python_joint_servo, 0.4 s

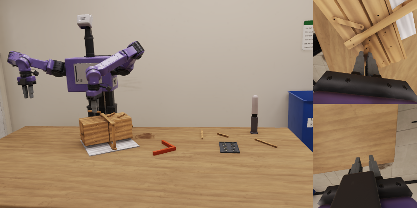R joints 129 60 58 112 -39 -104 79, 460 -261 1021, 0 0 -100, 0 -100 0, 24. L joints 124 33 46 93 -33 -80 -35, 527 183 948, -7 -5 -100, 99 -16 -6, 11. Torso joints 735. Base. Camera 2069 773 1324, -97 -15 -21, -14 99 -4
right.servo_j([2.251, 1.043, 1.019, 1.959, -0.680, -1.815, 1.382])
right.gripper.move(0.024)
left.servo_j([2.157, 0.583, 0.795, 1.624, -0.579, -1.402, -0.617])
left.gripper.move(0.011)
torso.move(0.735)
base.move(0.000, 0.000, 0.000)

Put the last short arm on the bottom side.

right.servo_j([2.251, 1.042, 1.019, 1.960, -0.679, -1.816, 1.382])
left.servo_j([2.147, 0.582, 0.773, 1.662, -0.710, -1.331, -0.650])
left.gripper.move(0.000)
